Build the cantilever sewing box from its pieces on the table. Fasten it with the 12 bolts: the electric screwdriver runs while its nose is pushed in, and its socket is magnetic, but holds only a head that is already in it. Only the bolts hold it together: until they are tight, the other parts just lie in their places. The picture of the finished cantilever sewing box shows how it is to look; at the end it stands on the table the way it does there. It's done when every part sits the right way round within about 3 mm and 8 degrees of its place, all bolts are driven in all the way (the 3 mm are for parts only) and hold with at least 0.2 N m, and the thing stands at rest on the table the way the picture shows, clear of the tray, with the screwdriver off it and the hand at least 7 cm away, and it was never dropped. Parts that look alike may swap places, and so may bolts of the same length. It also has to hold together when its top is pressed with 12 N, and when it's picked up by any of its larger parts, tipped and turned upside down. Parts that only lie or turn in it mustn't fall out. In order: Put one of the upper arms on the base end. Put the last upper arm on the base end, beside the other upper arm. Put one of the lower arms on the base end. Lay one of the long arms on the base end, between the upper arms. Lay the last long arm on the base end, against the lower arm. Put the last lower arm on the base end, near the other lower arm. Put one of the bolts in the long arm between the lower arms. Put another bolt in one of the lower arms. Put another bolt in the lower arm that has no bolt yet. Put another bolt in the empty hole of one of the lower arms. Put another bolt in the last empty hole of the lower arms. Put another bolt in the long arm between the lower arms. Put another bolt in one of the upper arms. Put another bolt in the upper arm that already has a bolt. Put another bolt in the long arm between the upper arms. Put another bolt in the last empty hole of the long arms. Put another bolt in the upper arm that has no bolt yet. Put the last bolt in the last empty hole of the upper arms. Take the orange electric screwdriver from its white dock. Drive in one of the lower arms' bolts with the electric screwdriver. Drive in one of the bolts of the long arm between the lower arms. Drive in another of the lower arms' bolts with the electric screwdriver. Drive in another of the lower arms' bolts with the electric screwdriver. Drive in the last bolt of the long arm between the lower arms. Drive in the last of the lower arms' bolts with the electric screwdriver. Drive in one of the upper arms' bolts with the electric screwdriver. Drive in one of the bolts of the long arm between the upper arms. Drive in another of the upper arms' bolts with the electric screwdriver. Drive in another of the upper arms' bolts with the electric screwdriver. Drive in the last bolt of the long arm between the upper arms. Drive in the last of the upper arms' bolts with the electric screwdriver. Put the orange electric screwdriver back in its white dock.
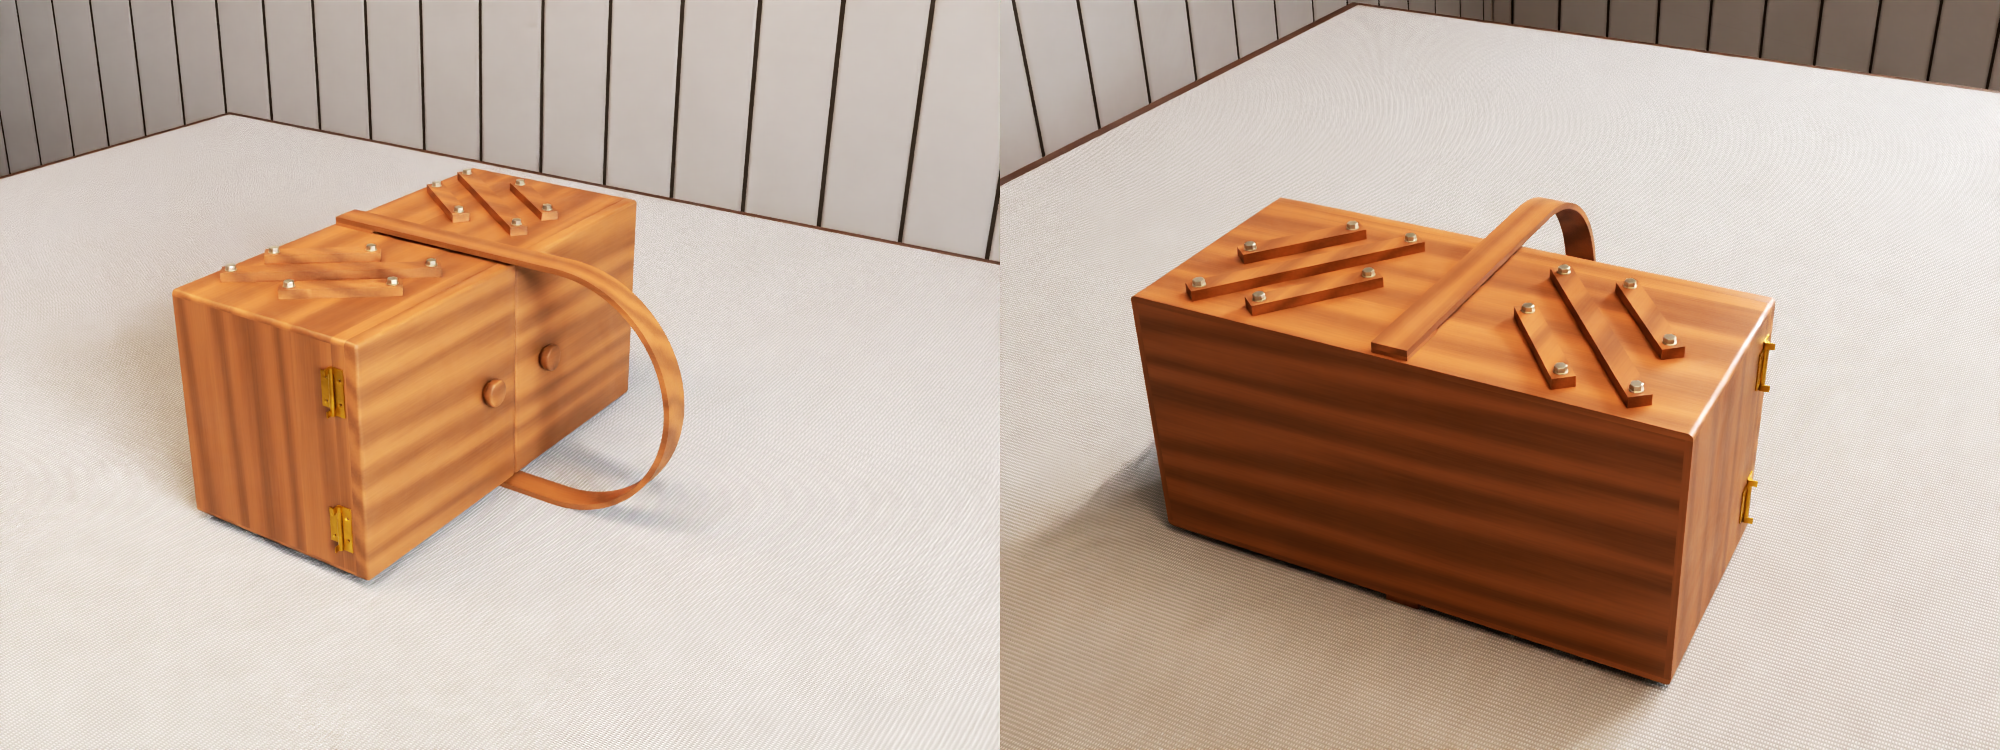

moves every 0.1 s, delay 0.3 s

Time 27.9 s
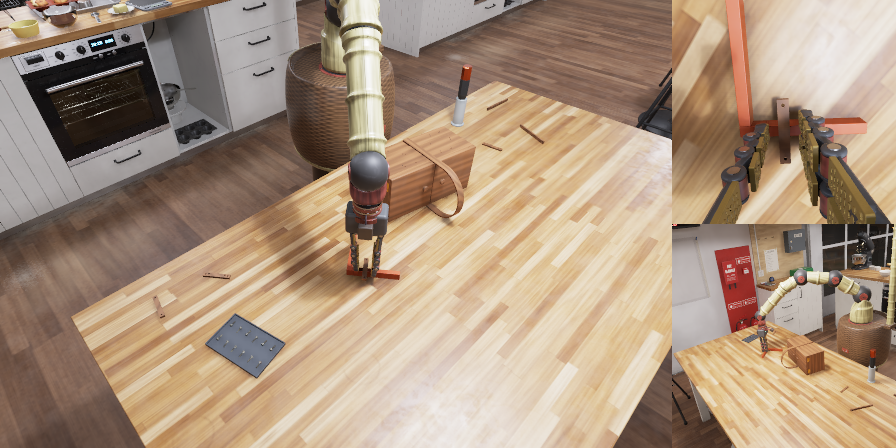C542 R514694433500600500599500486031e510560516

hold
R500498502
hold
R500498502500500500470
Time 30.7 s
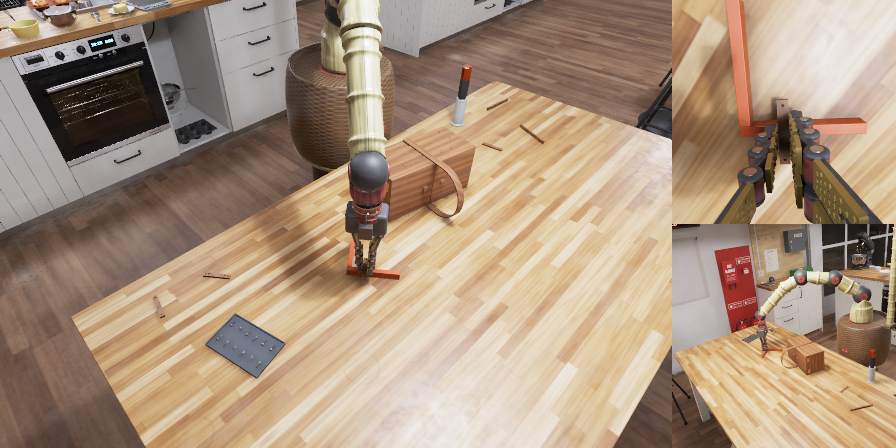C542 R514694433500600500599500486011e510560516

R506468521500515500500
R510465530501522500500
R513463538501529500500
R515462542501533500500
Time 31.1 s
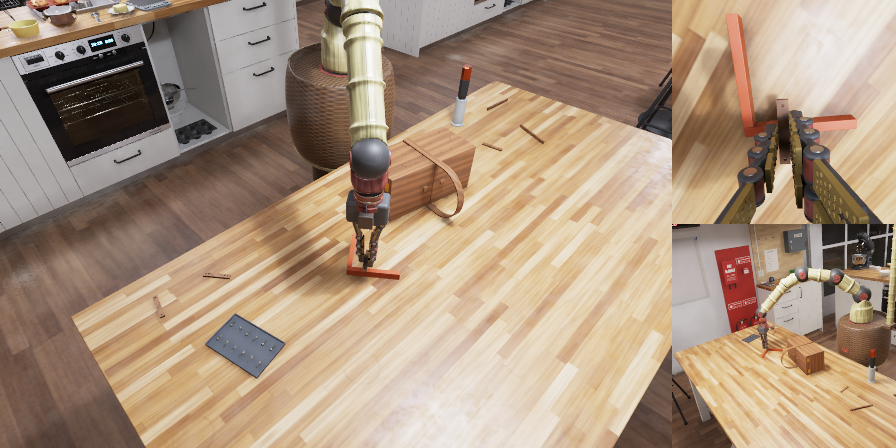C542 R515687436500600499598500478011e510554518

R515462543501535500500
R516462545501535500500
R517462546501536500500
R517465548501537500500
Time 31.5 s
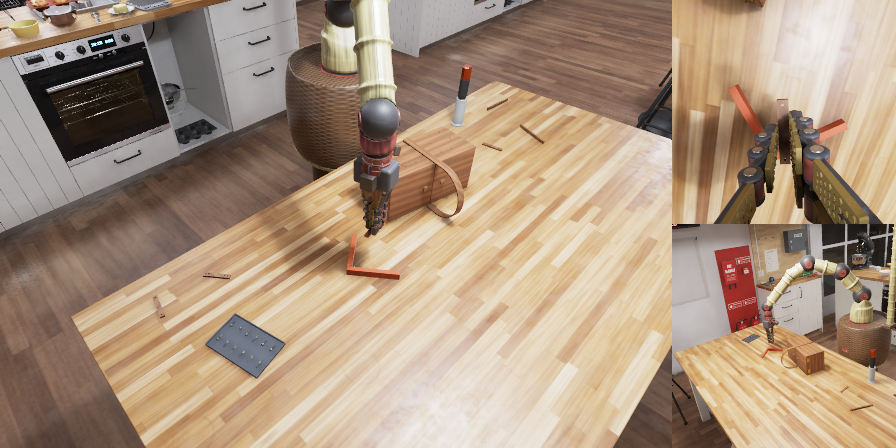C542 R520673451499600499581500441011e512537529

R517471549502538500500
R516478550502539499500
R515485552501540499500
R515491550501539500500
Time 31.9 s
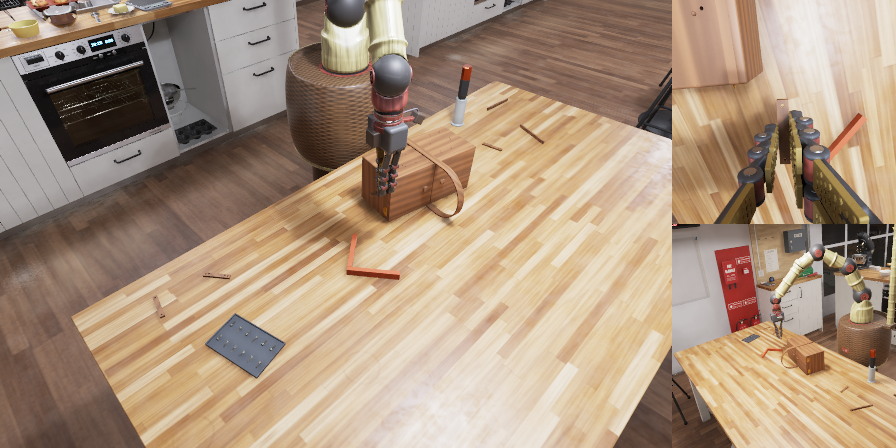C542 R527659470498600499542500409011e515520545

R516497546501535500500
R514502536501528500500
R509506524501519500500
R504509514501510499500
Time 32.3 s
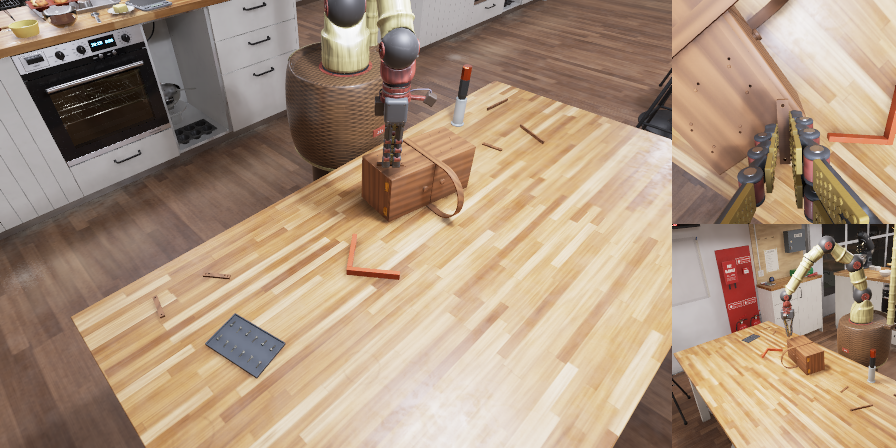C542 R533654490499600500489500401011e517510559

R502507506500504499500
R501505502
hold
R500499502
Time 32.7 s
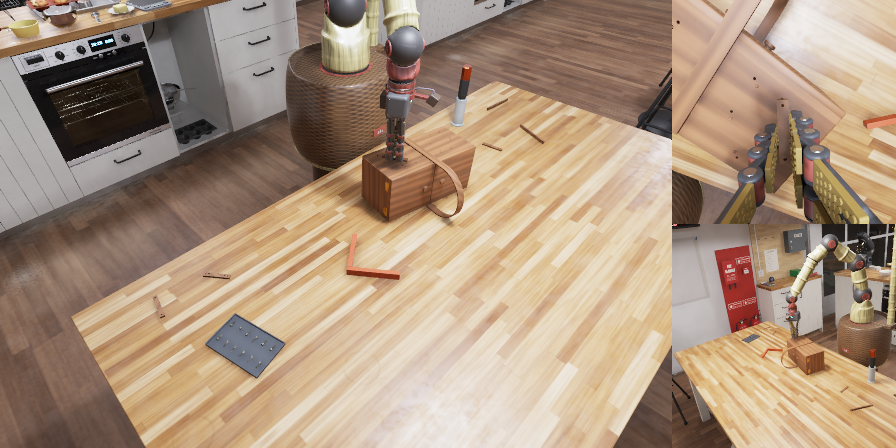C542 R537657499499600502466501406011e519508564

hold
hold
hold
hold
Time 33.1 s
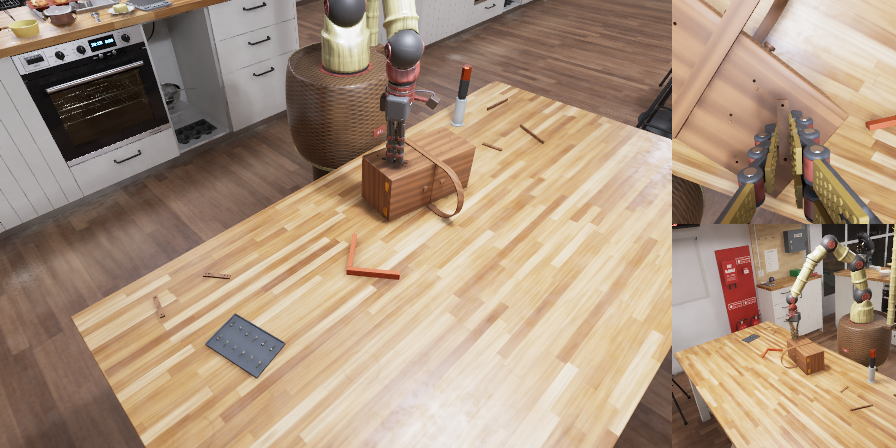C542 R537658499499600501466501406011e519509563

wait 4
R500499501
R500502501500501500500
R500504502
R500505502
R499503502
R499502502
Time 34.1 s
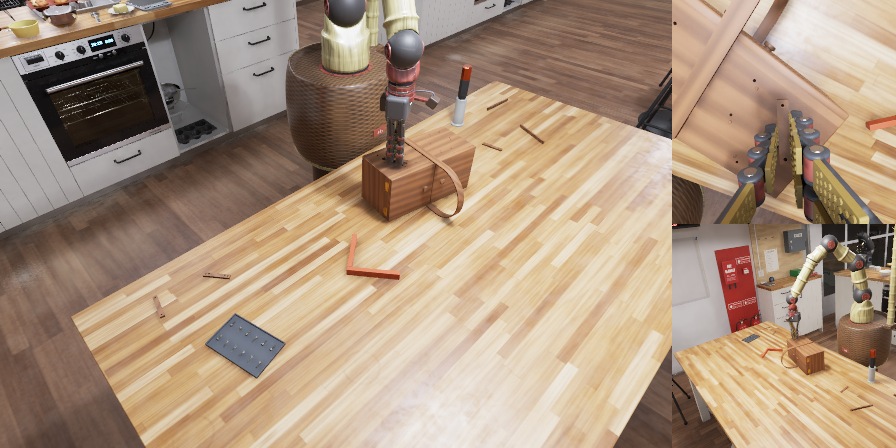C542 R537658499499600501466501406011e519509563

R499501502
R500501502
R500501502
R500501502
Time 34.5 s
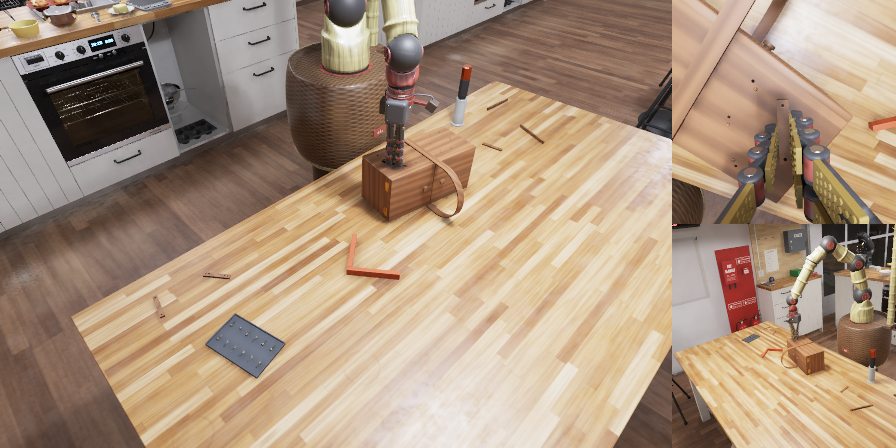C542 R537661499499600501465501406011e519510562

R500502502
hold
R499502502
R500498502
hold
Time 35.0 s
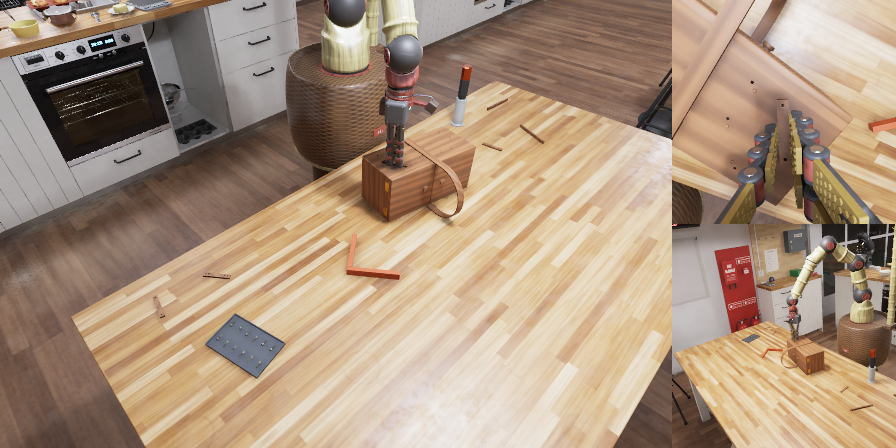C542 R537661499500600501465501406011e519510561

hold
hold
hold
hold
